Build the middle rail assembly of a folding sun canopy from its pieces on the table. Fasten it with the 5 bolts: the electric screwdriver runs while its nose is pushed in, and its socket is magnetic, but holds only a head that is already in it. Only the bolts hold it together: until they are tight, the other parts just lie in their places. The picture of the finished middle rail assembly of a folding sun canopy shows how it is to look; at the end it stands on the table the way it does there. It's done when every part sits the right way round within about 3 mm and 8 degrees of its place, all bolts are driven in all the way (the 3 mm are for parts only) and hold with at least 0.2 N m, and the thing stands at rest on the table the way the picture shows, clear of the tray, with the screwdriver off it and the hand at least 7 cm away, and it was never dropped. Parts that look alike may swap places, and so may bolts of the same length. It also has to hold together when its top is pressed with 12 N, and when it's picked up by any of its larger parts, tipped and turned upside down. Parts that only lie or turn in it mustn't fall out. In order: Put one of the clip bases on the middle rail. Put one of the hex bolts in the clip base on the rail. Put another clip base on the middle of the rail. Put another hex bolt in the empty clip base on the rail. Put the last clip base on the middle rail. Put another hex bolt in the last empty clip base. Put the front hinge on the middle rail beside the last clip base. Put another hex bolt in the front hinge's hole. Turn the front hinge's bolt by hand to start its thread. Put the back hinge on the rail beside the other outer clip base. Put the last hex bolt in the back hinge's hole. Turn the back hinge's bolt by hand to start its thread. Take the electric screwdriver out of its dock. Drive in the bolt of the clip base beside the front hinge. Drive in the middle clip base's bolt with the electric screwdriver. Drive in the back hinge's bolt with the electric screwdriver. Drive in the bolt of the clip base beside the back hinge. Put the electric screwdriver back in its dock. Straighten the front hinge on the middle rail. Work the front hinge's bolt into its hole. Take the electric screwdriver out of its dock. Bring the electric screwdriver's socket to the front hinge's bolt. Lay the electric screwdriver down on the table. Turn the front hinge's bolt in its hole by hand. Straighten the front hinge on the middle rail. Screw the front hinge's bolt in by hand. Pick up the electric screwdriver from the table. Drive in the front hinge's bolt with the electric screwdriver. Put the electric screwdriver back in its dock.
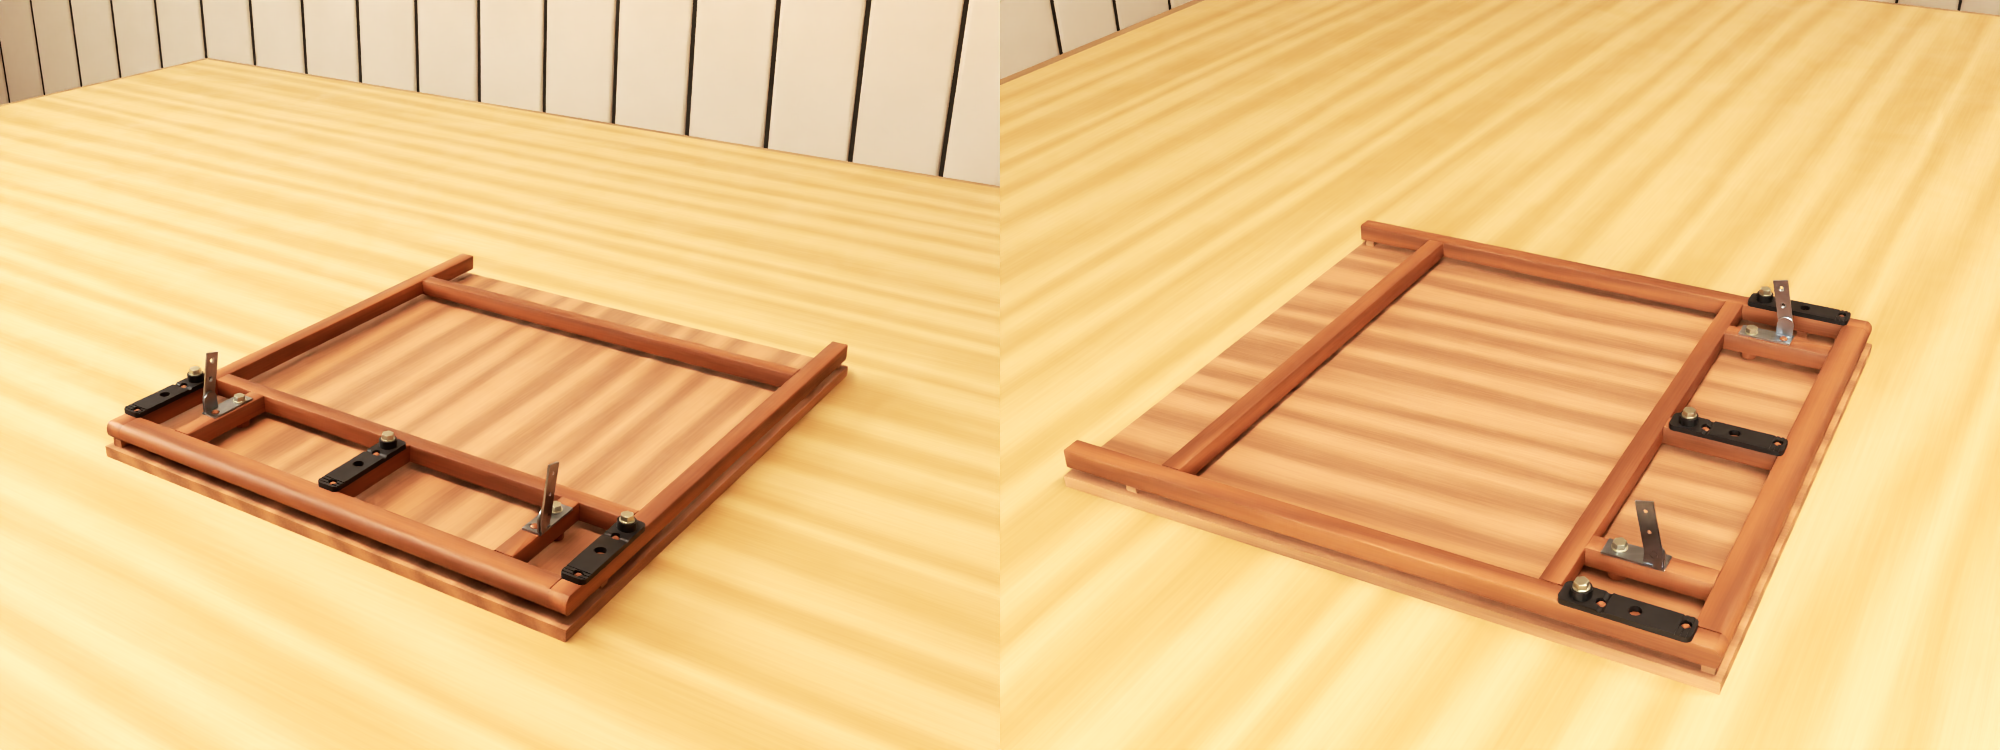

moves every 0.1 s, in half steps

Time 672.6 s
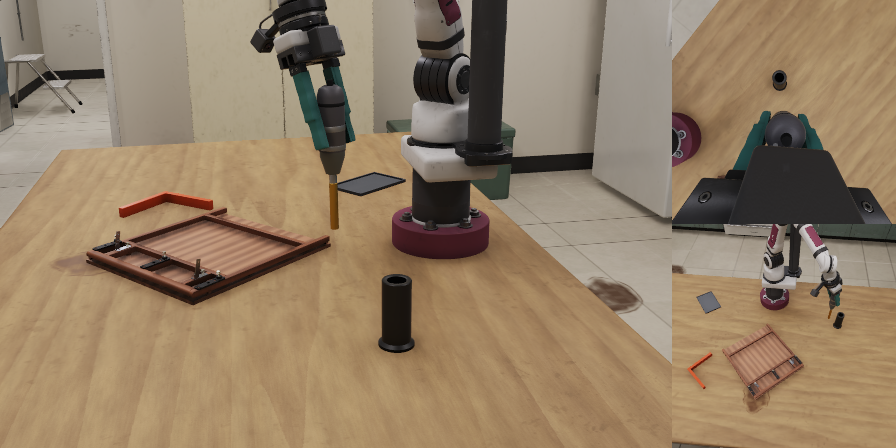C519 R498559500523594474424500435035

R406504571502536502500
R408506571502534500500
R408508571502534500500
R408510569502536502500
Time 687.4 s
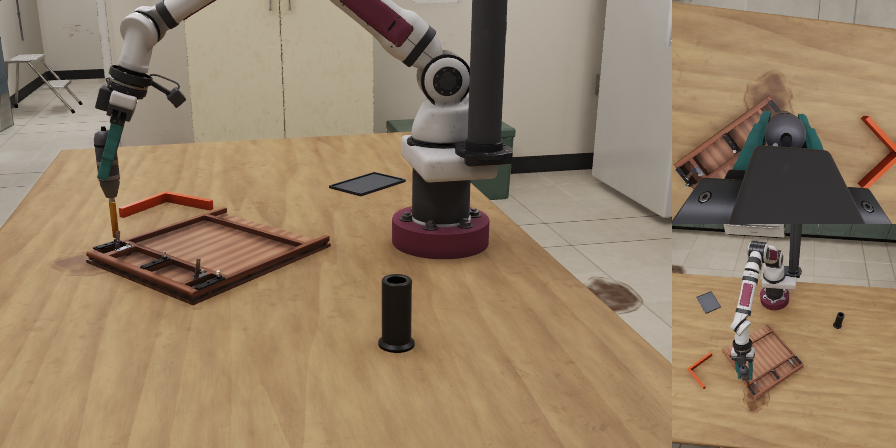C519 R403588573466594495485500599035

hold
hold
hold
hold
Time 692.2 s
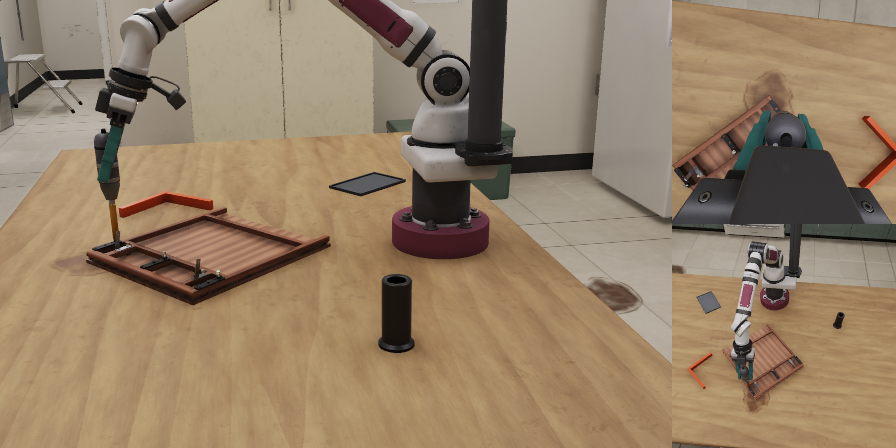C519 R402589573466594495485500599035

hold
hold
hold
hold
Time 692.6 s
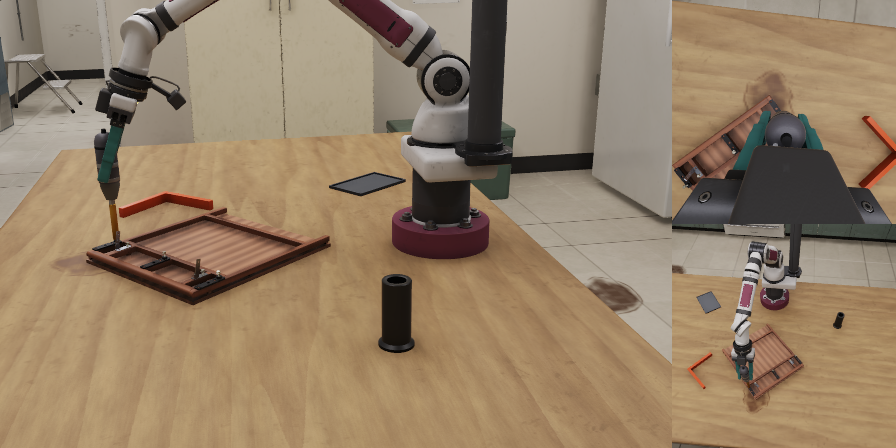C519 R402589573466594495485500599035

hold
hold
hold
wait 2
R498510500
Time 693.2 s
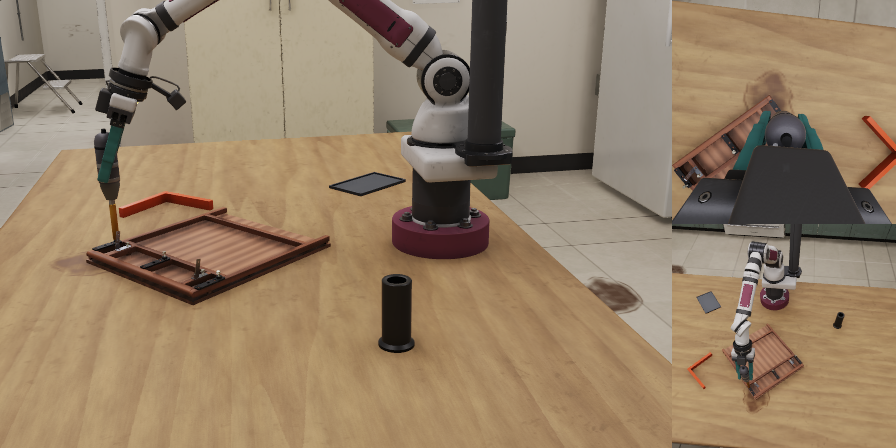C519 R402589573466594495485500599035

hold
hold
hold
hold
hold
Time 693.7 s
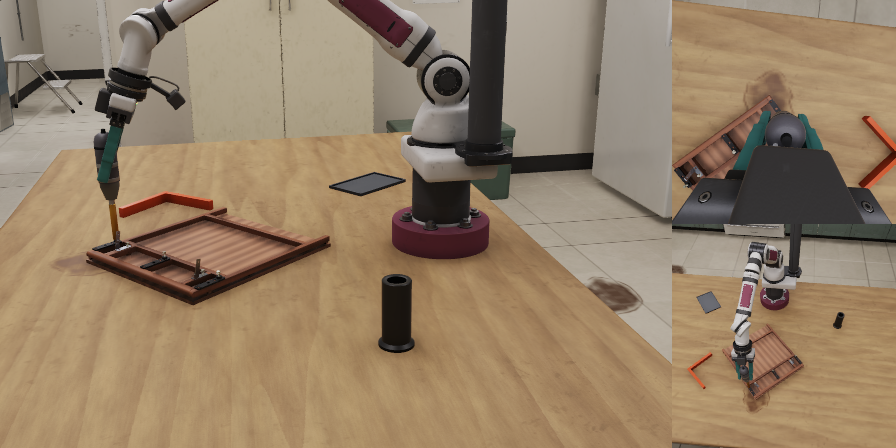C519 R402589573466594495485500599035

hold
hold
hold
hold
hold
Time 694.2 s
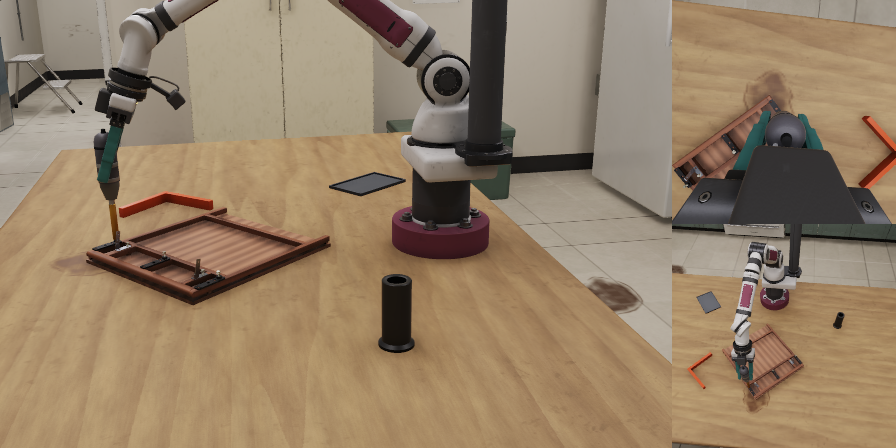C519 R402589573466594495485500599035

hold
hold
hold
R500506500
R500500500
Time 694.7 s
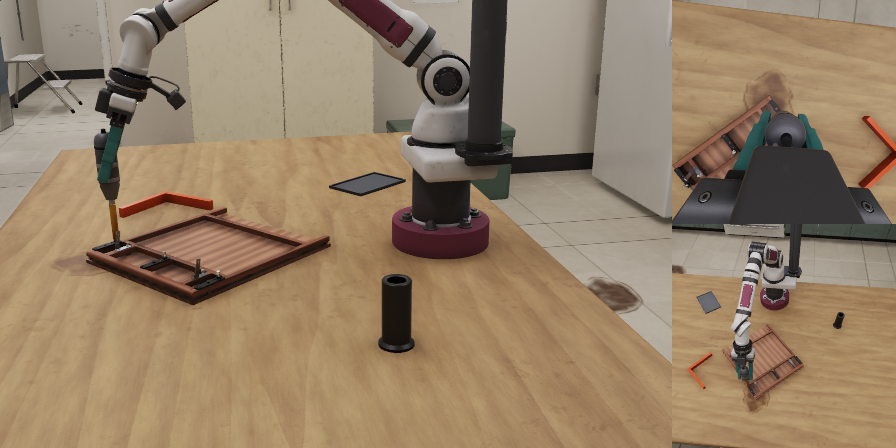C519 R402588573466594495485500599035

R502498500
R502502500
R502508500
R500510500
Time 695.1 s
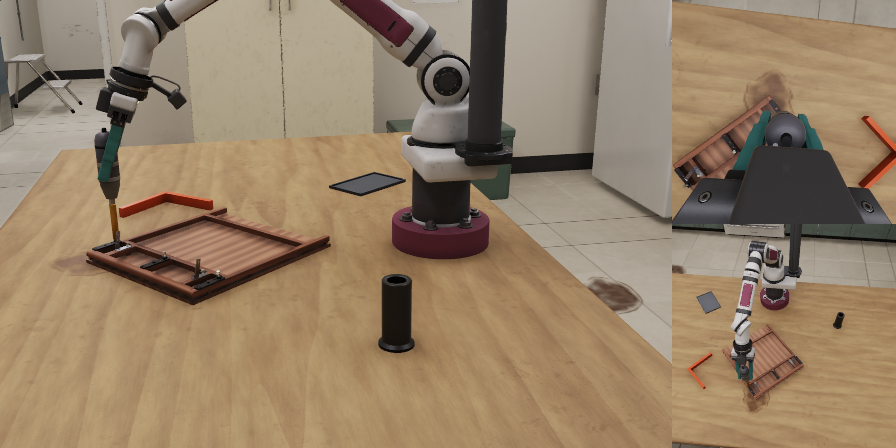C519 R403588573465594495485500599035

R500510500
hold
R500508500
hold
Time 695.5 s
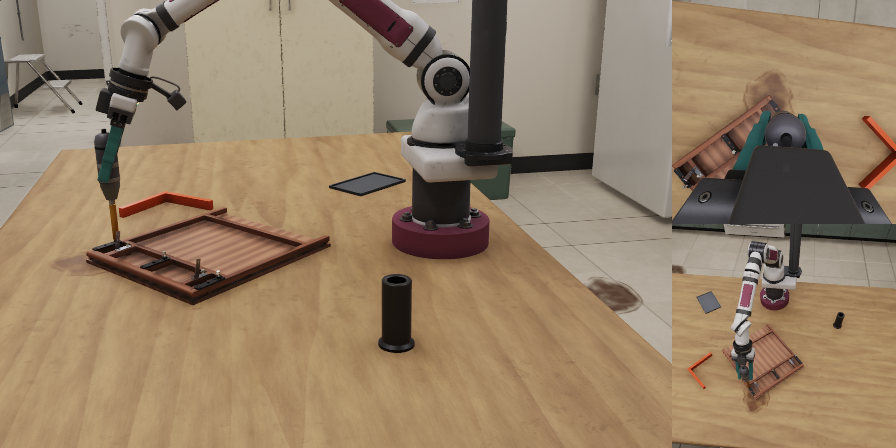C519 R403589573466594495485500599035

R500508500
R500508500500502500500
hold
hold
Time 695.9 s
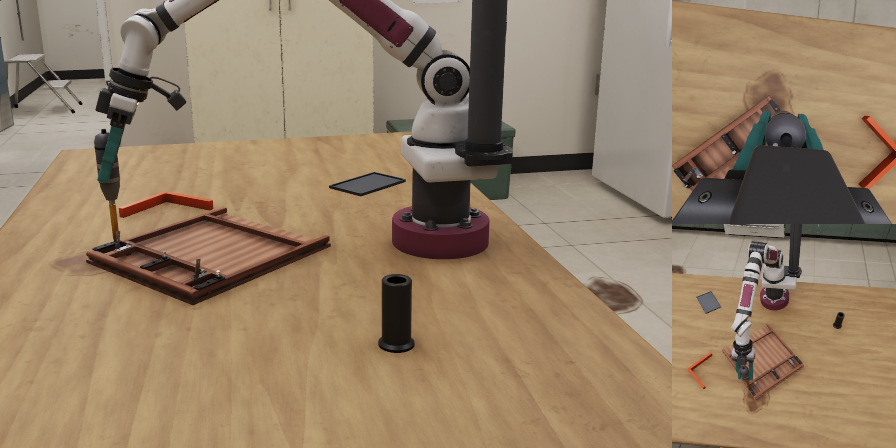C519 R403589573466594495485500599035

hold
hold
hold
hold
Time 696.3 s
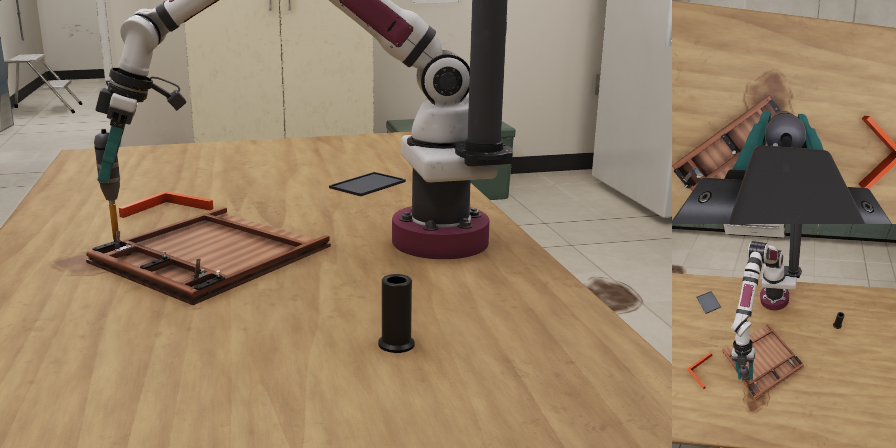C519 R403589573466594495485500599035

hold
R500510502
hold
hold
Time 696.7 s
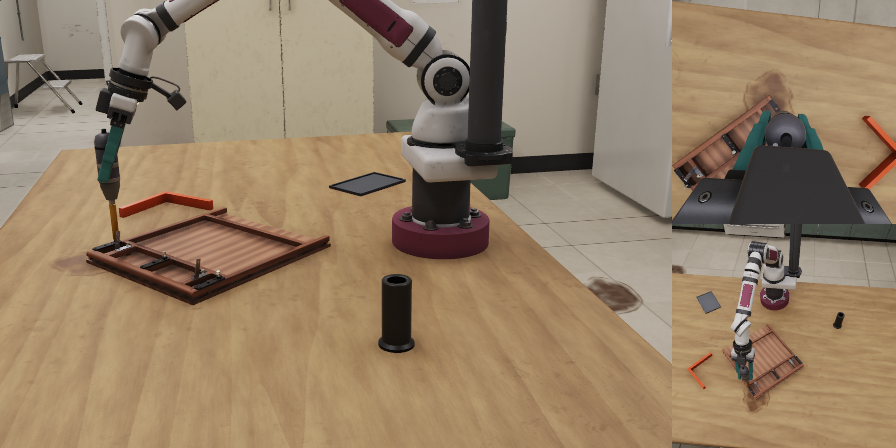C519 R403589573466594495485500599035

hold
hold
hold
hold
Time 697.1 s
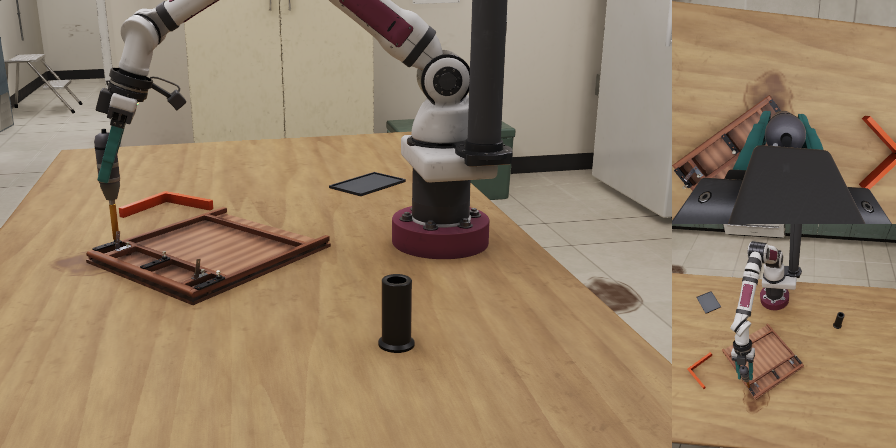C519 R403589573466594495485500599035

hold
hold
hold
hold
